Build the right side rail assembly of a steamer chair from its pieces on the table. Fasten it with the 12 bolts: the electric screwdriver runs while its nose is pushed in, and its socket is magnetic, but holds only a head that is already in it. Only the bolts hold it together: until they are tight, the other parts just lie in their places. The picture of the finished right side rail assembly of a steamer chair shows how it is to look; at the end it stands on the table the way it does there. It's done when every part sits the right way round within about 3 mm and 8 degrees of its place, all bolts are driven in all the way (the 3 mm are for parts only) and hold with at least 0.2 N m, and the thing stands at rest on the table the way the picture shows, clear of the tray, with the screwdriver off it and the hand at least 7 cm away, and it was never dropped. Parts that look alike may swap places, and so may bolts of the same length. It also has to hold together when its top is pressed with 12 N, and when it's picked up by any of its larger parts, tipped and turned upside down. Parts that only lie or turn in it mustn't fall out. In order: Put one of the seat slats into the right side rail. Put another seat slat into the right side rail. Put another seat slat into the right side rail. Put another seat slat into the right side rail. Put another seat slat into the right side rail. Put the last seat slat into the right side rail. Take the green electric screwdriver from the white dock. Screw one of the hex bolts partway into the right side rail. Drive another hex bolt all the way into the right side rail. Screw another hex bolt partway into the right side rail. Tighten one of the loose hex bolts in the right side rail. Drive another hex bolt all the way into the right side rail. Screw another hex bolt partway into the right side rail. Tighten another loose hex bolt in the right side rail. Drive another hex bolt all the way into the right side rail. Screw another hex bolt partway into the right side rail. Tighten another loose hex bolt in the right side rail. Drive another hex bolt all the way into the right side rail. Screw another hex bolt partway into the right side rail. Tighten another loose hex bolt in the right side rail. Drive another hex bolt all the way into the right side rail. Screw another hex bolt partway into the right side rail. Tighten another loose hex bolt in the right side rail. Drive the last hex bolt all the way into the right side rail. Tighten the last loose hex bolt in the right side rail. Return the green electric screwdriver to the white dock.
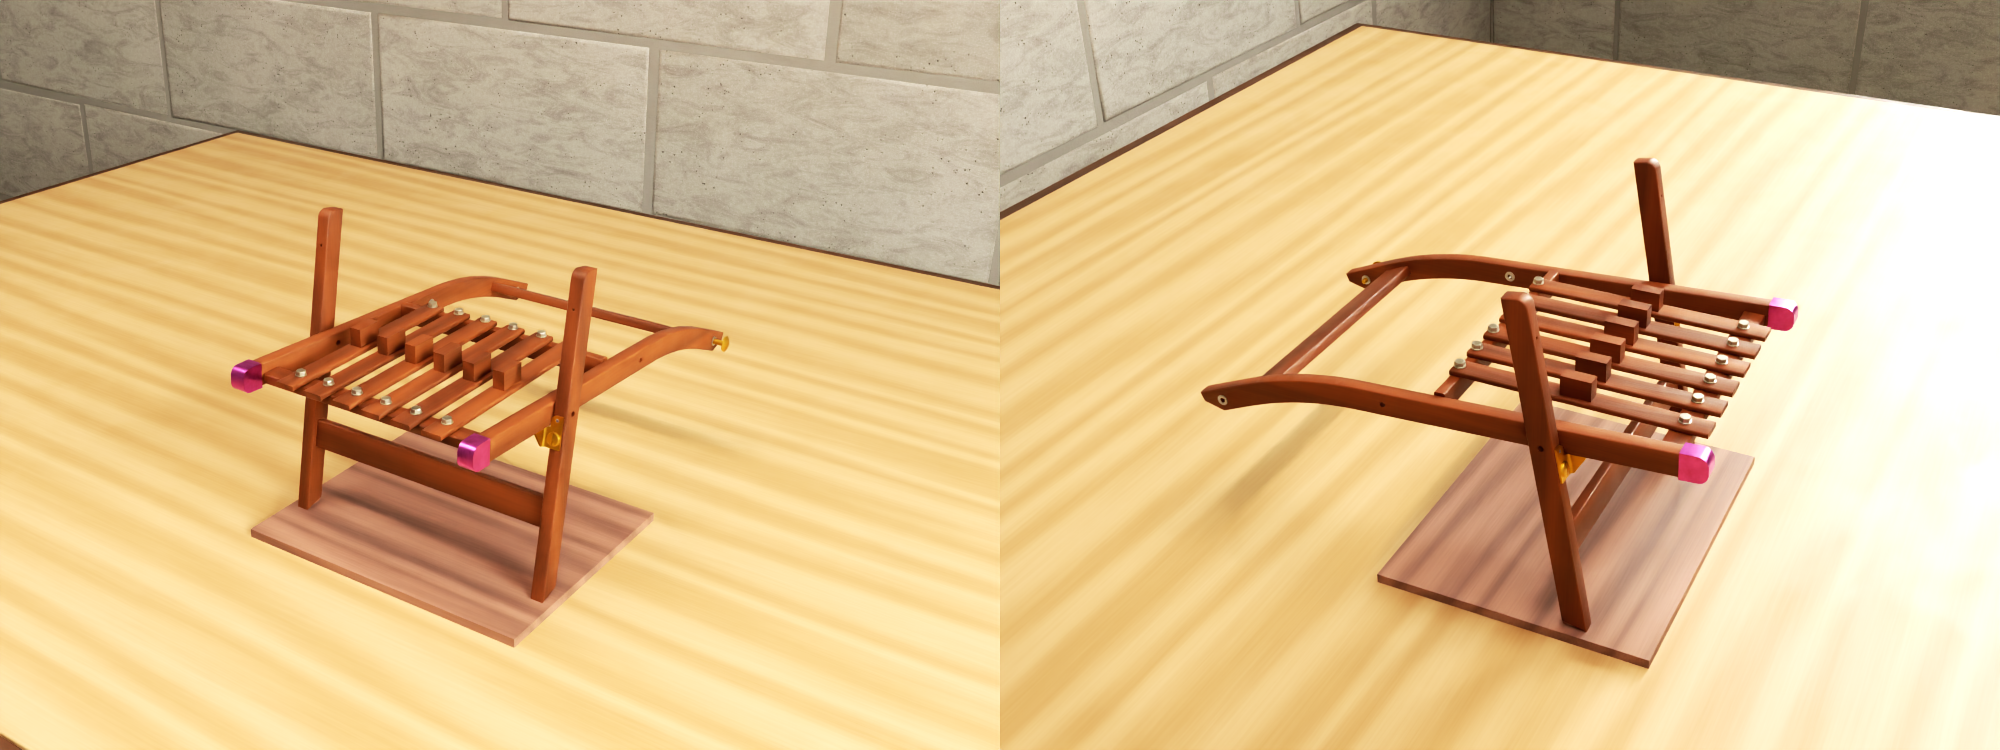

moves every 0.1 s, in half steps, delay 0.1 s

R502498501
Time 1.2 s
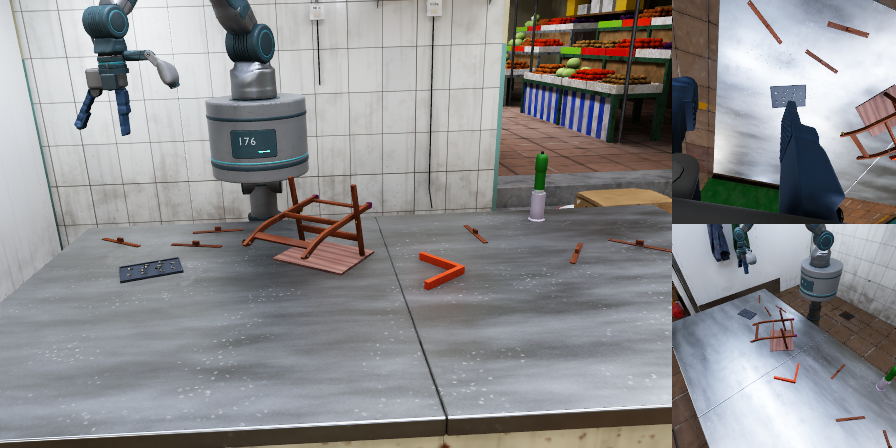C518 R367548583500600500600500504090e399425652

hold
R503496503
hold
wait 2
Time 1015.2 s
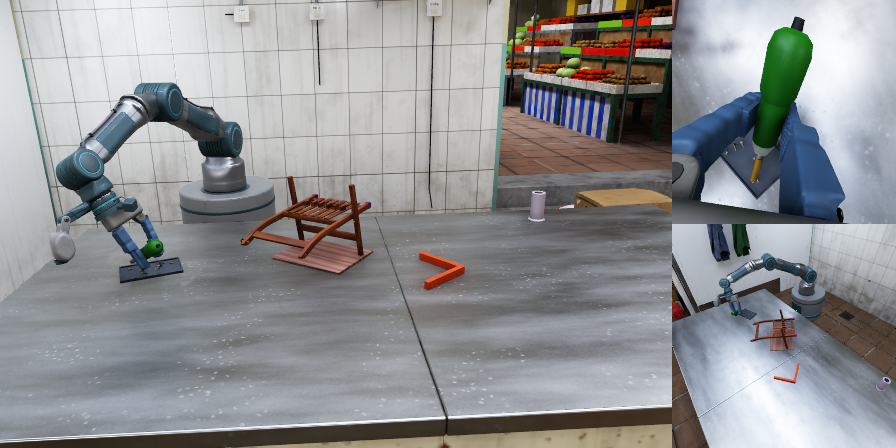C518 R388617538547588497439529426025e377533630

hold
hold
hold
hold
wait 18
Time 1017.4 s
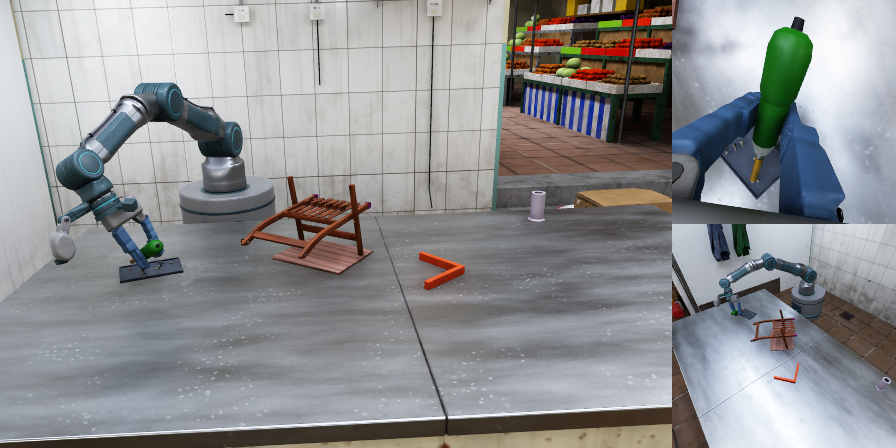C518 R388617538547588497439529426025e377533630

hold
hold
hold
hold
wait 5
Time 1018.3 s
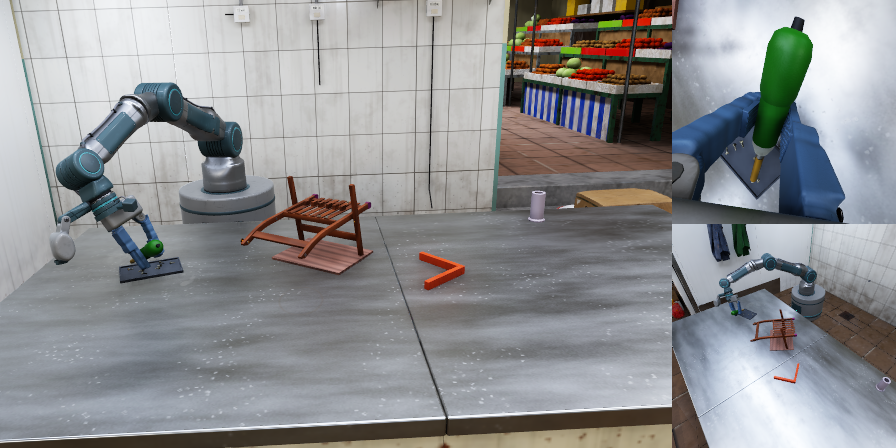C518 R388617538547588497439529426025e377533630

hold
hold
hold
hold
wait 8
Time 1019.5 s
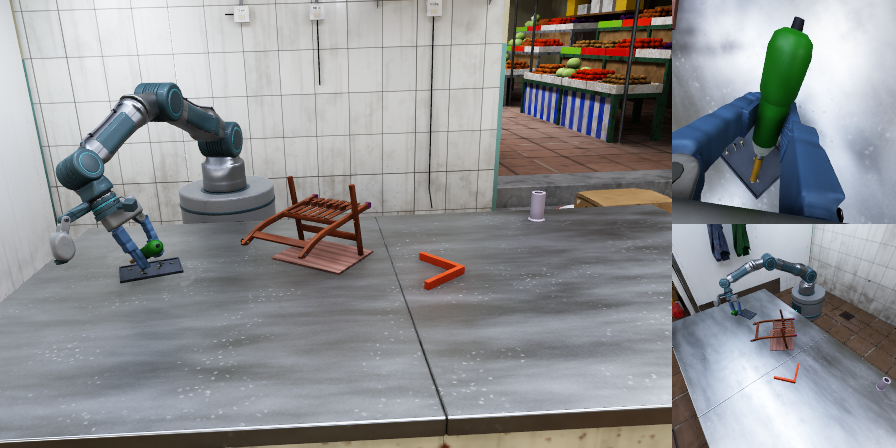C518 R388617538547588497439529426025e377533630

hold
hold
hold
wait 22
R503490503
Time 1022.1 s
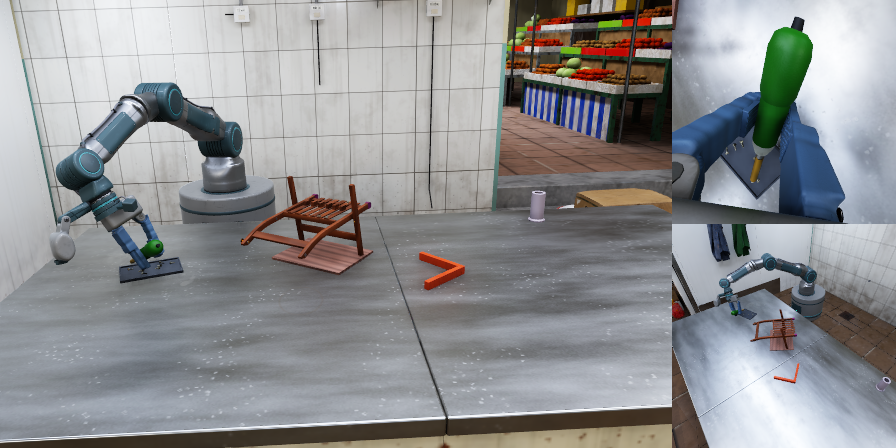C518 R388617538547588497439529426025e377533630

R503472503
R505448505
R516422507
R531410511500496500500
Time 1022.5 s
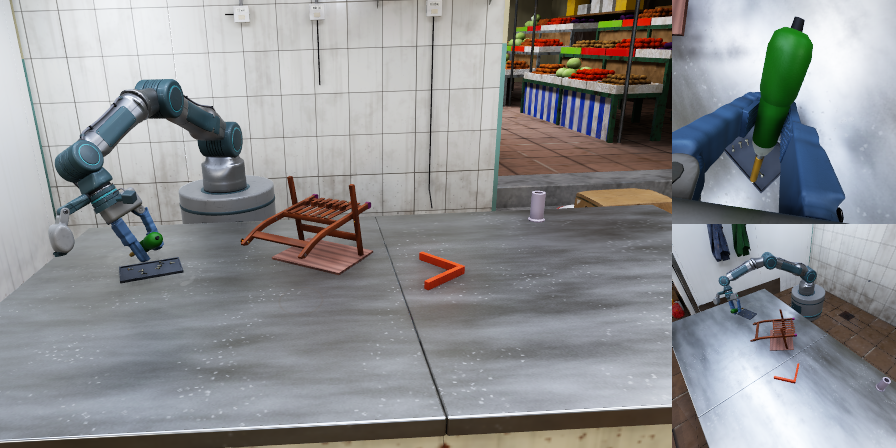C518 R389608539547588496439529426025e378529632

R554406520501490494500
R568412529499484488500
R579418537498480484500
R584422542498476482500
